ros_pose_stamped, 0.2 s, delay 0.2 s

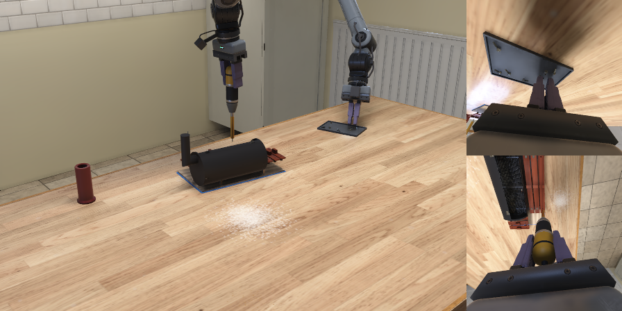R 243 -202 247, 0 12 -99, -100 0 0, 36. L 305 288 34, 23 -38 -89, 86 52 0, 8. Base. Camera 1435 -1183 647, -71 59 -38, 64 77 -1
right_pose: {position: {x: 0.2434, y: -0.2020, z: 0.2473}, orientation: {x: -0.707, y: 0.705, z: 0.043, w: 0.042}}
right_gripper: {position: 0.0356}
left_pose: {position: {x: 0.3050, y: 0.2881, z: 0.0337}, orientation: {x: 0.479, y: 0.847, z: -0.113, w: 0.201}}
left_gripper: {position: 0.0083}
base: {forward: 0.0000, left: 0.0000, turn_left: 0.000}

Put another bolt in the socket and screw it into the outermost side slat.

right_pose: {position: {x: 0.2437, y: -0.2025, z: 0.2380}, orientation: {x: -0.707, y: 0.705, z: 0.043, w: 0.042}}
right_gripper: {position: 0.0000}
left_pose: {position: {x: 0.3051, y: 0.2879, z: 0.0337}, orientation: {x: 0.479, y: 0.847, z: -0.113, w: 0.201}}
left_gripper: {position: 0.0092}
base: {forward: 0.0000, left: 0.0001, turn_left: 0.000}
